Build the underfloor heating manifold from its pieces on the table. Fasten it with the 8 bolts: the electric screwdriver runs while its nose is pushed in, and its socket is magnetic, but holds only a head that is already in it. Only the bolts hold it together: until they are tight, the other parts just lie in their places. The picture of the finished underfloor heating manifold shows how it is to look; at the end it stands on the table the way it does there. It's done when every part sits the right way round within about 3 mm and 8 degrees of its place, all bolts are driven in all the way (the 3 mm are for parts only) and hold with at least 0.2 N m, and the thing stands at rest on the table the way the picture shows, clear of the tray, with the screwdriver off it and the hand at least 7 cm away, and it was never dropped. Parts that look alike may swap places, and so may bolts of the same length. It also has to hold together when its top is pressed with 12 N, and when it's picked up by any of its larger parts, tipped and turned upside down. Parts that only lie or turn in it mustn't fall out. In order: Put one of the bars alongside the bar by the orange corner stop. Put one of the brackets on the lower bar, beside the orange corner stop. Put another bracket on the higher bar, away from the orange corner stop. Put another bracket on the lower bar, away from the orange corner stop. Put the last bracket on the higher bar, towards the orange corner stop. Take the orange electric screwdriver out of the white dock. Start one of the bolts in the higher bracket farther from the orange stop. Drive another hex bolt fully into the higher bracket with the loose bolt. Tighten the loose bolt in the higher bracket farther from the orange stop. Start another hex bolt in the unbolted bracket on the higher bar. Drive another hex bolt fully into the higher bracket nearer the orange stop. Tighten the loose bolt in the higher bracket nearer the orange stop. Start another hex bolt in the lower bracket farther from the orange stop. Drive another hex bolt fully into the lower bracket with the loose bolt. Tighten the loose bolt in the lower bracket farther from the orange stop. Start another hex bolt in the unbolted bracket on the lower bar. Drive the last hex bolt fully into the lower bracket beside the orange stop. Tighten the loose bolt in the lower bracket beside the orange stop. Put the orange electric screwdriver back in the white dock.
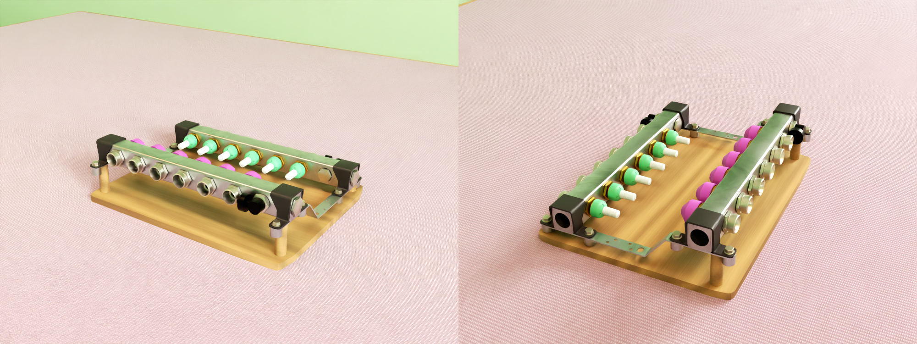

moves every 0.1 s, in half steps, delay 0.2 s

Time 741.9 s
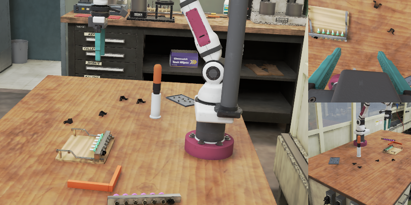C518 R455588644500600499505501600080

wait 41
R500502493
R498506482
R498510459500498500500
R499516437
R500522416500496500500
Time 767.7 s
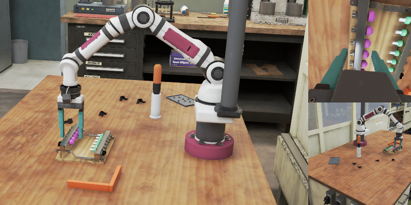C518 R435647605500600500600500493052

R480470571501456506500
R475480586505446509500
R472490597505438509500
R476496602508436509500
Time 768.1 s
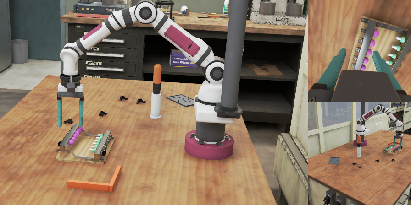C518 R432641616496600499598504518060

R480504601508436509500
R483512599511438510500
R486522600512438509500
R489532601516438507500
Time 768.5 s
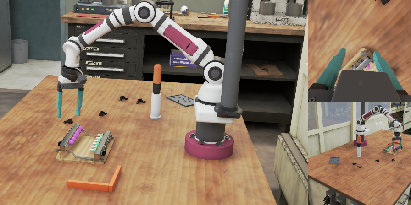C518 R427640636490599500580508560060

R490536595515444505500
R492536582515452505500
R495530561512464504500
R497522542509476504500
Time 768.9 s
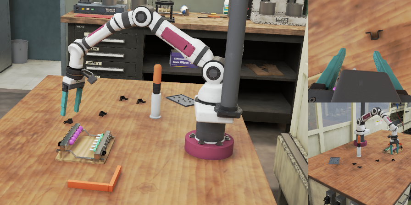C518 R425646656485599503549505587060

R499514522506486501500
R500506507
hold
R498500501
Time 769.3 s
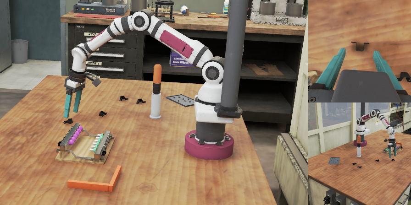C518 R425650663482598505534501594060

hold
R500500500
hold
hold
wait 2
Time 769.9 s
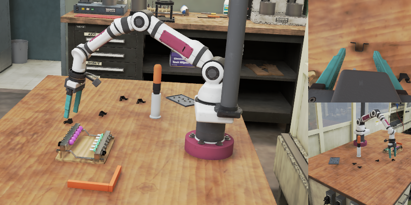C518 R424650663482598506534501594060

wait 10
R500500500500500500473
R500502500
R498506501
R498514501
R496520500
R496522500
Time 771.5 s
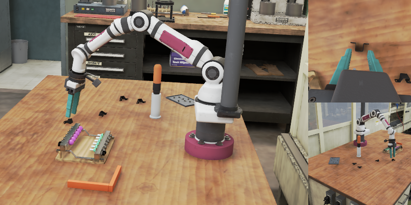C518 R424651663482598506534501594033

R496524500
R496520500
R496514500
R497508499
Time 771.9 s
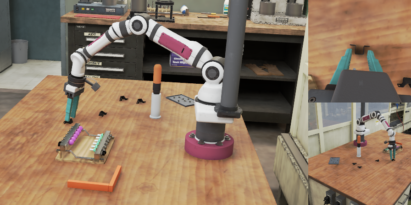C518 R423656664482598506534501594033

R499506498
hold
R500502500
R500500500500500500476
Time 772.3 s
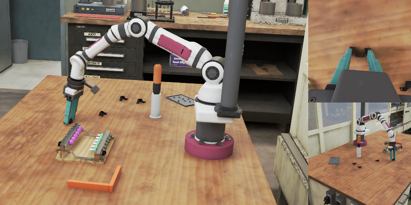C518 R423658663482598506534501594033

hold
R500500500
hold
hold
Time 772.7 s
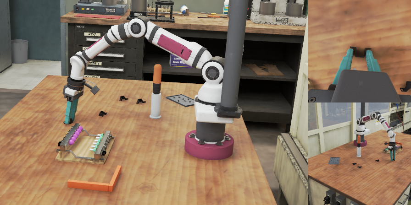C518 R423658663482598506534501594020

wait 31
R500496500
R501490497500498500500
R503476486502494496500
R505464474506488491500
R508452453510478482500
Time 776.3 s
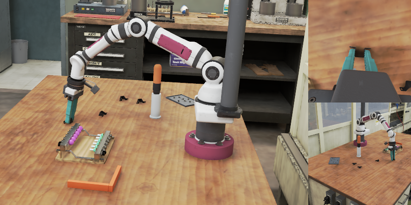C518 R423657663482598506533500594019

R512446436513470476500
R517448424517464471500
R520452417519460470500
R524456413520458467500
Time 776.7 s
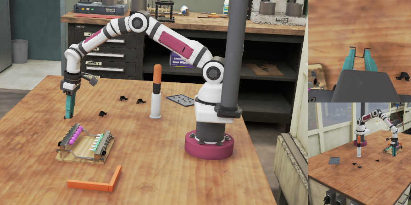C518 R425647653493599512516489598019

R527462411520458464500
R532470407522456463500
R536476405522454463500
R539480403522454463500
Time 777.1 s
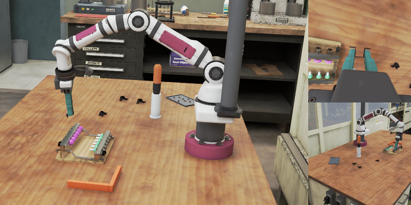C518 R430638635509596527482475595019

R540484405524454462500
R542488408524452462500
R542492411524452462500
R546498413524454462500
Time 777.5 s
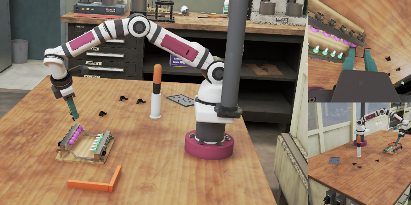C518 R438634616520586547446469578019

R549504416522454463500
R553510418522454463500
R555518422522454463500
R552530428522456463500
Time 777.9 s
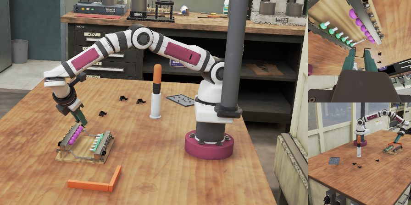C518 R448633598520571568416477550019

R548540433520458467500
R539544445517466473500
R528540462512476481500
R515530479506486487500
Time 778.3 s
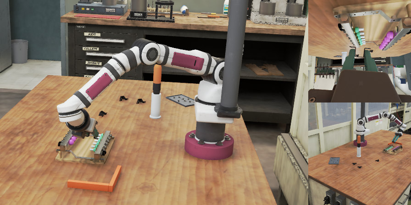C518 R458639584512555583402494518019

R505518490
R502508496
hold
hold
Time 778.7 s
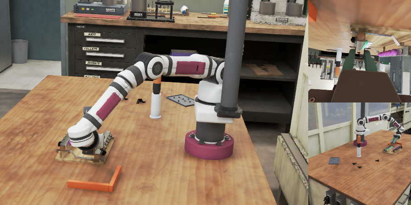C518 R461645580509550586400501510019

hold
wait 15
R499502498
R499506498500498500500
R499510498
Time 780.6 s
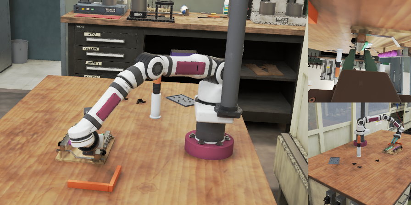C518 R461645580509551586400501510019

R499510498
R499512498
R499514498
R500514500
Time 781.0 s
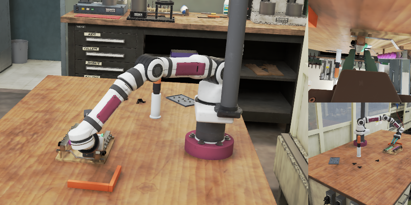C518 R461647579508551586400501509019

R500514500
R500514500
R498514501
R498512501
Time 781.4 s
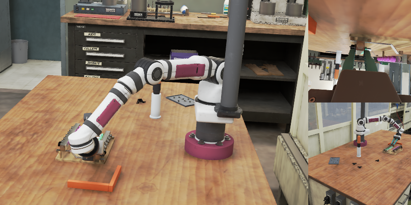C518 R461650579508550586400501509019

R500508500
R500504500
hold
hold
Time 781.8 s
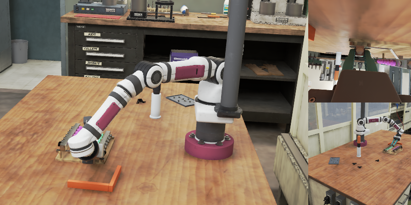C518 R461652579508551586400501509019

hold
hold
R500500500502500499500
hold
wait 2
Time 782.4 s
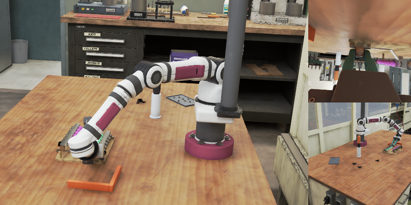C518 R461652580508550586400501509019

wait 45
R500500500500500500514
R500500500500500500508
hold
hold
hold
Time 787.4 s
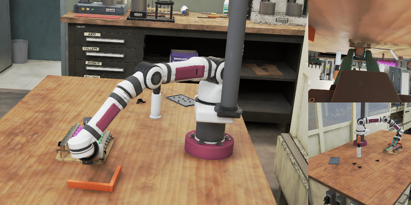C518 R461652580508550586400501509027

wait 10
R500496500
R500492500
R498482504499502503500
R495472508498504508500
R493464519494510518500
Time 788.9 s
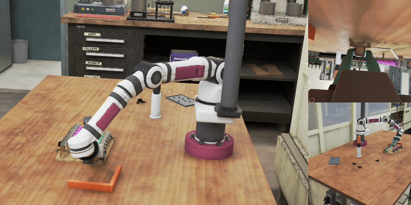C518 R461651580508550586400501509027

R489458532492516529500
R484460547488524538500
R481462556484530547500
R478468560483536553500
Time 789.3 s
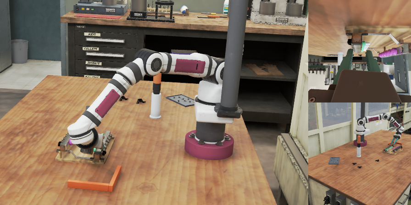C518 R459644585507555583403486518027

R478472560483540553500
R480478559484542550500
R483480560485542549533
R484484559485544549500
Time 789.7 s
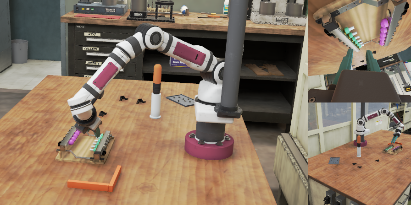C518 R455638597505567574421458544027

R487486555486544546500
R488490554487546543500
R488494554487548543500
R488496554488550542500
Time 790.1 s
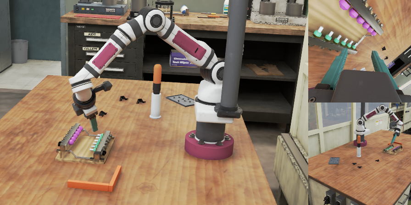C518 R452635608502576565456443569060

R490494553489552540500
R490496553489554540500
R492498552490554537500
R495500553490554534500
